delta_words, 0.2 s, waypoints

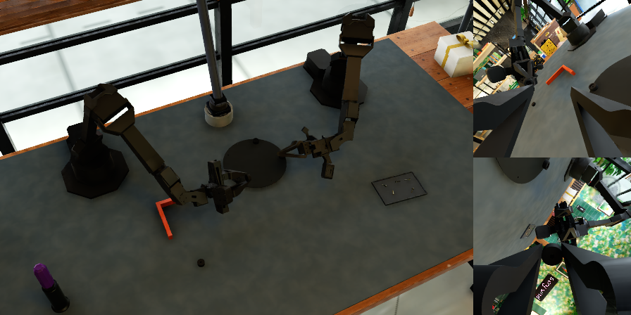R 26 1168 927, 87 16 46, -16 -79 59, 20. L 136 1169 1020, -96 13 -26, -8 73 68, 40. Camera 1310, 0 76 65, 100 0 0

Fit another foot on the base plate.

R right 34 up 4 away 23 cw 1 tipright 6 close 5 L right 4 up 6 near 22 tipaway 3 ccw 7 tipleft 7
